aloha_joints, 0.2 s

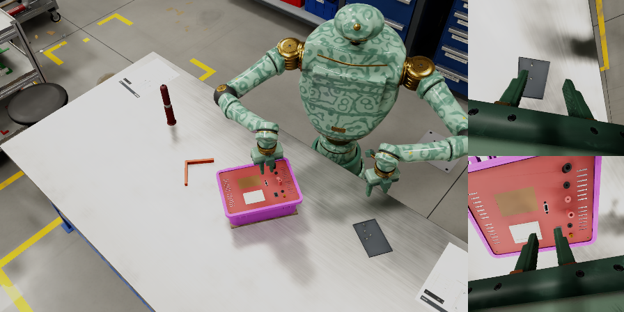R joints 79 44 -69 104 123 -125 67, 481 -221 221, 0 -1 -100, -55 84 0, 25. L joints 80 46 -83 114 113 -110 133, 430 190 172, 0 0 -100, -50 87 0, 56. Torso joints 331. Base. Camera 1465 58 1521, -60 -25 -76, -32 95 -6
[1.405, 0.801, -1.448, 1.997, 1.967, -1.914, 2.322, 0.51, 1.371, 0.770, -1.206, 1.808, 2.143, -2.189, 1.170, 0.23, 0.331, 0.000, 0.000, 0.000]

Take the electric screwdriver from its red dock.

[1.405, 0.801, -1.448, 1.997, 1.967, -1.914, 2.322, 0.51, 1.371, 0.771, -1.205, 1.809, 2.143, -2.189, 1.168, 0.23, 0.331, 0.000, 0.000, -0.002]
